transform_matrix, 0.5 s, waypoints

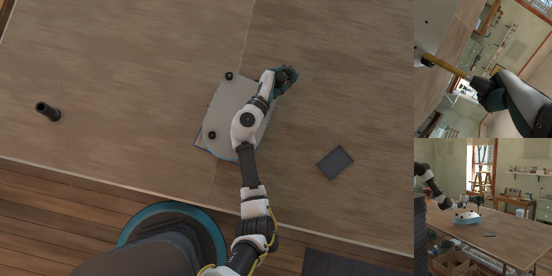R 484 -600 238, 0 -98 -20, 100 0 1, 0, tips 16 43 122, 21 49 125, 5 45 122, -13 47 121, -27 59 109. Base. Camera 191 -241 1259, 18 -6 -98, -28 -96 0
matrix: 0.008 1.000 -0.001 0.484 0.196 -0.003 -0.981 -0.600 -0.981 0.008 -0.196 0.238; gripper: 0.000; thumb: 0.016 0.043 0.122; index: 0.021 0.049 0.125; middle: 0.005 0.045 0.122; ring: -0.013 0.047 0.121; little: -0.027 0.059 0.109
base: 0.000 0.000 0.000

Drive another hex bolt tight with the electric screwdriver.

matrix: 0.009 1.000 -0.001 0.489 0.199 -0.003 -0.980 -0.618 -0.980 0.009 -0.199 0.258; thumb: 0.025 0.062 0.114; index: 0.018 0.026 0.112; middle: 0.004 0.042 0.121; little: -0.026 0.059 0.109
